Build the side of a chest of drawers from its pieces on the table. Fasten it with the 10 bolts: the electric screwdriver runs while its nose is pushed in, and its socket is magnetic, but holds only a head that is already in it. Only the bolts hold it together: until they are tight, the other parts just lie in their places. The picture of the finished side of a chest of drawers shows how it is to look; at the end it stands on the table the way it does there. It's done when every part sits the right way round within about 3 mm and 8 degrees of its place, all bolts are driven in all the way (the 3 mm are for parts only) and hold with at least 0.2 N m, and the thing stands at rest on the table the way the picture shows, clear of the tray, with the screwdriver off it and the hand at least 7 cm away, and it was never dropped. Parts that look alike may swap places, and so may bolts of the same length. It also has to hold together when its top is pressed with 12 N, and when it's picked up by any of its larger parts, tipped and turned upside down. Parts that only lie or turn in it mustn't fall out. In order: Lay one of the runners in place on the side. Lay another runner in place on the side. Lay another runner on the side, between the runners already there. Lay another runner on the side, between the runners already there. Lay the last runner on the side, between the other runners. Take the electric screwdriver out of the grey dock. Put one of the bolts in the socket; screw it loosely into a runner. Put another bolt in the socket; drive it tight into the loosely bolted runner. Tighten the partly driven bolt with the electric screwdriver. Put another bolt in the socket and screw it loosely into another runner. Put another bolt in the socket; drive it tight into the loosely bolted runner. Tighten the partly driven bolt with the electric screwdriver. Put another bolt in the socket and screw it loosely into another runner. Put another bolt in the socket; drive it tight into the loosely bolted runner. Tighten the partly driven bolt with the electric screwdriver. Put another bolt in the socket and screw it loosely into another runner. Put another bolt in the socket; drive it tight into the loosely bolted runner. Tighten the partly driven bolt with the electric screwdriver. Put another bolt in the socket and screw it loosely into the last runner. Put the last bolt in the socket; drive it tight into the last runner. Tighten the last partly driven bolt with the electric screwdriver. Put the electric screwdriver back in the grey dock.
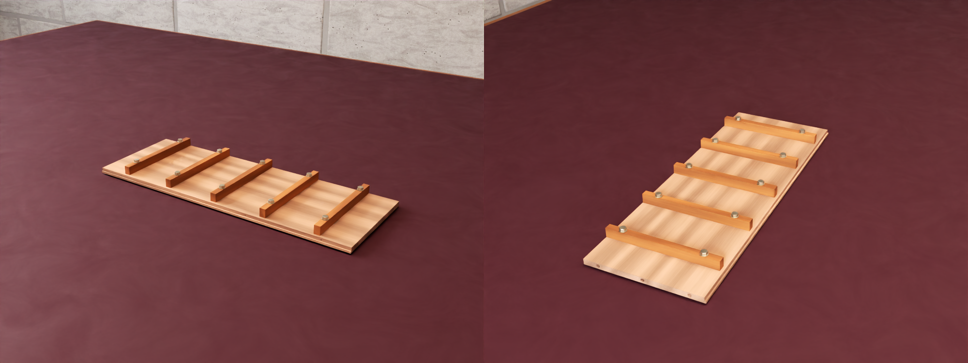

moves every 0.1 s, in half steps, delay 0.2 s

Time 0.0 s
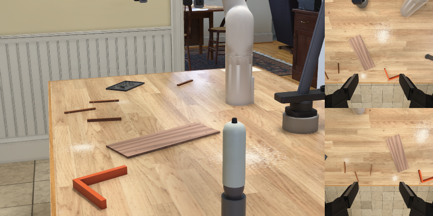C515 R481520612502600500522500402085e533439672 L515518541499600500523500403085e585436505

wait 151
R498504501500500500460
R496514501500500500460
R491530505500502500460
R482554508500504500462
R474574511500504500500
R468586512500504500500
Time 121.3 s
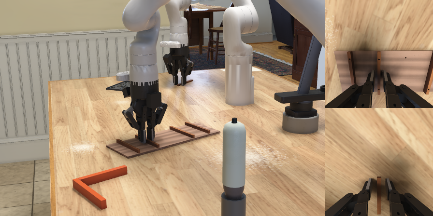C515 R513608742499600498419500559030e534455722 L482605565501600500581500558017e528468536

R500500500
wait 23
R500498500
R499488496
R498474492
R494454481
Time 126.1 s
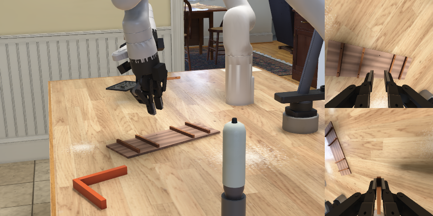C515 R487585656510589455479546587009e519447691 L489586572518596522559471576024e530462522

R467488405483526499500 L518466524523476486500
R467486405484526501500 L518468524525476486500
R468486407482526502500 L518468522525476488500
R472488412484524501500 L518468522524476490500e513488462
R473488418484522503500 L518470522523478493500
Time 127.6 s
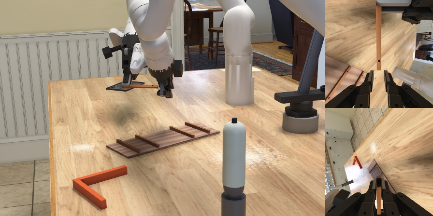C515 R470577604484571431515571569009e507454693 L499582597516571569514429569024e523466507

hold
hold
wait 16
L496498499
L491496499
L482492495
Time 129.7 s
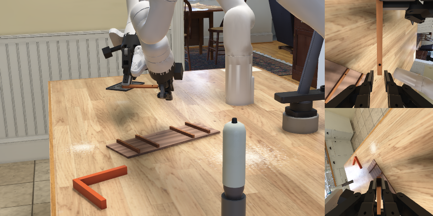C515 R470577604484571431515571569009e507454693 L499584599516571569514429569024e522467508

L471484495
L458482495
L453482496
L451486497
L449486498
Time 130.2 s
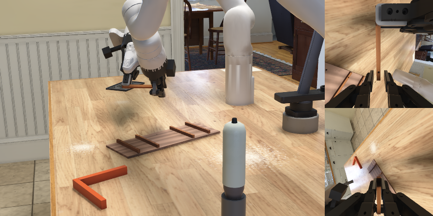C515 R470577604484571431515571569009e507454693 L493581598515571569515429569024e522467508

L453486498
L461488496
L472492499
L480496498
L489498499
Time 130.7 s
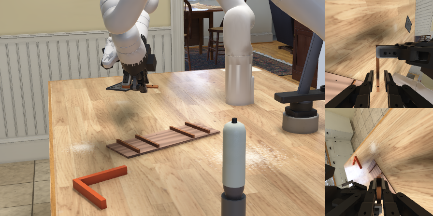C515 R470577604484571431515571569009e507454693 L480577597516571569514429569024e519470510

L494498500
hold
hold
L500500500500500500476
hold
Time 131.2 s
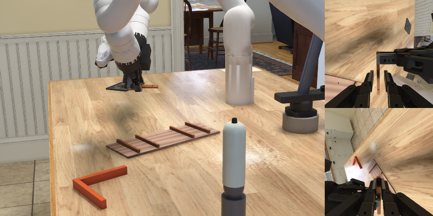C515 R470577604484571431515571569009e507454693 L477577597516571569514429569024e518471510

hold
hold
hold
hold
hold
hold
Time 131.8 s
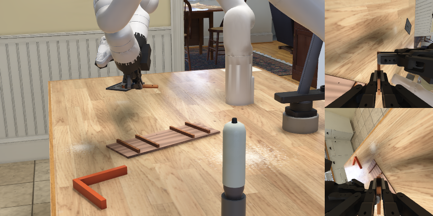C515 R470577604484571431515571569009e507454693 L477577597516571569514429569005e518471510

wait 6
R500502500500500500515
R499502498500500500513
hold
L499502498
hold
hold
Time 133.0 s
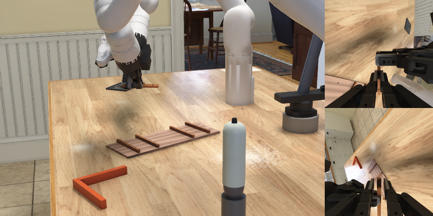C515 R470577604484571431515571569022e506455693 L477576597516571569515429569005e518471510

R500496506
R502488512
R504474526 L501498496
R507460540502500499500 L501494489498502501500
R503458554508500499500 L502492480494506502500
R501462561516500497500e576454444 L504494473489510504500
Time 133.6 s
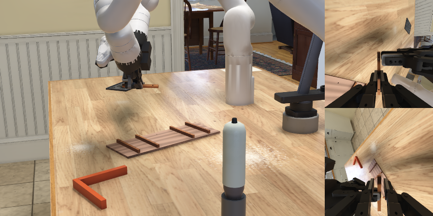C515 R470575606484571431515571569022e511452692 L477577597516571569514429569005e518471510

R495470563521500493500e564462433 L512504471482516504500
R489476563527498493500e551472431 L519516473477522507500
R488484559529498493500 L523524474475526508500
R488486548525500494500 L523524474474526511500
R493490536520500496500 L521524474475526512500
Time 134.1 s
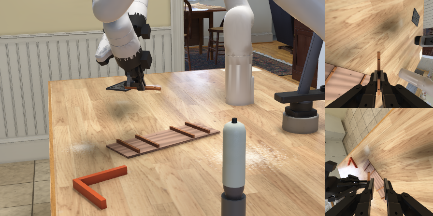C515 R470565622486581442517559579022e529441679 L480577590521579558525438575005e521468514

R495494523514500498500 L522524476475526512500
R495498512508500498500 L523528474475524514500
R497500505 L521526474476524516500
L522524476476526516500
R500500500 L522524476478526516500
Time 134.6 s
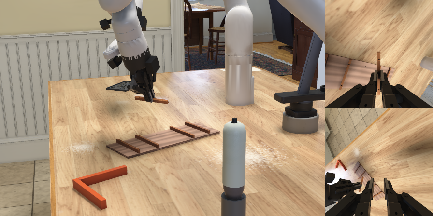C515 R468563631488589455519547586022e533439674 L485583584523590536547457578005e525466524

L521524474478526518500
L521524474481526519500
L520524477481524521500
L517528475483522520500
L515530482488518516500
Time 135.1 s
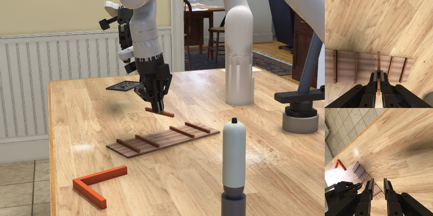C515 R468563631489589456519546587022e533439674 L491590577512599511571484568005e533462533

L511536488492512509500
L507536496496506506500
L503528497497502503500
L504516499
L500506500
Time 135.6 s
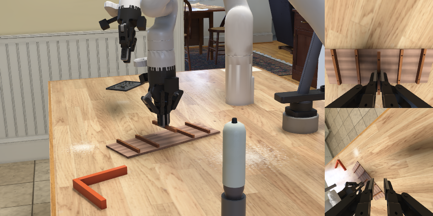C515 R468563631489589456519546587022e533439674 L494598573501600500581499559005e537461540

hold
hold
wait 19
L498502501
L498506501
L499512503
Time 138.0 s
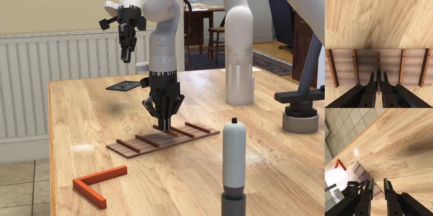C515 R468563631489589456519546587022e533439674 L495600573500600499581500558005e536462541

L499514503
L499514503
L498512501
L498508501
L500506500
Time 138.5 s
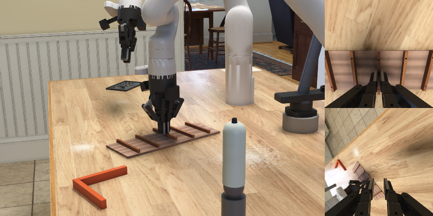C515 R468563631489589456519546587022e533439674 L494603574501600499581500558005e535464542

L500504500
L502506499500500500514
L500504500500500500511
hold
hold
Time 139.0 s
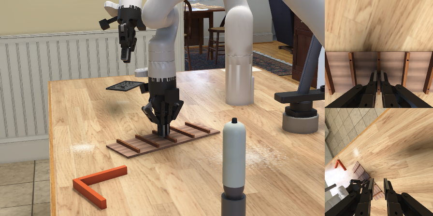C515 R468563631489589456519546587022e533439674 L494605574500600499581500558005e534465543

hold
hold
hold
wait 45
R501502508502500499500 L501492497
R500506521504502499500 L501480497
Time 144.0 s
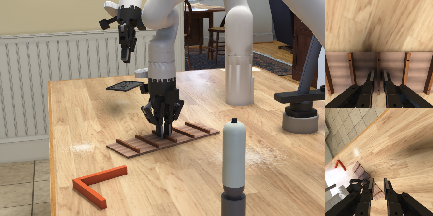C515 R468563631489589456519546587022e533439674 L494605574500600499581500558017e534465543

R500512544506504500500 L500460487500502500500
R501518569510506499500 L504444473
R501524588511508496500 L507440449500504500500
R504528597513508496500 L515448428500508500500
R504530602513508496500 L515454411500508500500
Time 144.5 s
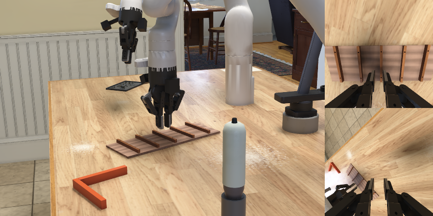C515 R468565640488591460522541588022e534439675 L494597571500600499582500558017e538460539

R499528601515508495500 L517454408500508500500
R499528601515508495500 L518456406499508498500e542464440
R500526599515508495500 L517456404499510498540
R499526601515510495500 L517456404499510498540
R500528599515510495487 L517454408500508500540
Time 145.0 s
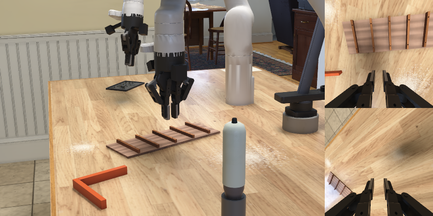C515 R468573667489596472530529591022e530441679 L499584548500600499586501551017e548449522

R501528601515510495500 L517456408499508498529
R501526601513508494500 L515456409499508498500
R502526602513508494500 L516456407499508498500
R505528599515508493500 L517454408500508500500
R503528600515508495500 L517454408500508500500
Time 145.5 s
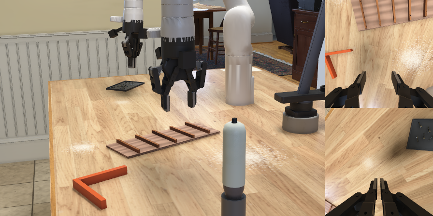C515 R469581697493599487540515590009e522444684 L504571521500600500590500543057e562441507

R501526601515508495500 L515454409499510498500
R503532594513508494500 L514454407499510498500
R500540584509506495500 L512454408499508498500
R499546570506504498500 L515454409500508500500
R500544552504502499500 L515456409500508500500
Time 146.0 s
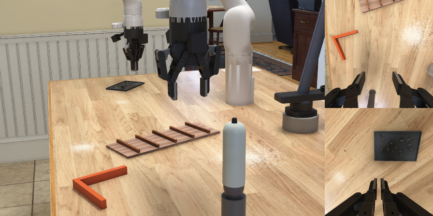C515 R469588721497600498546503589008e513450692 L508559498500600500594500535060e575438500

R501534535 L516456407497508499500
R500522521 L516456407497508499500
R499512511 L516456407499508498500
L516458407499508498500
L516468407499506498500
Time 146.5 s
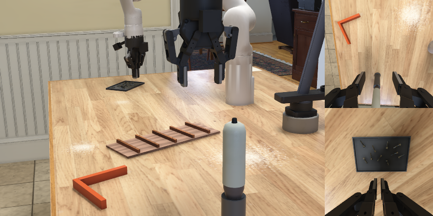C515 R469598734499600500548500588008e506458701 L513545471499600499596501527060e582437498

L515480403500504500500
L516494400
L517502402
L515506415
L513504429
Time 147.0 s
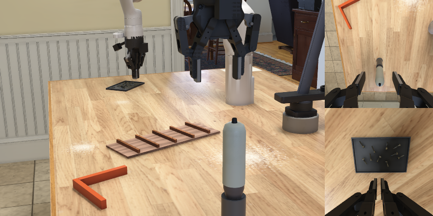C515 R469599735499600501548500588008e505458701 L517539447499600499597501523060e579438492

L509504449
L506504467
L501502485
hold
hold
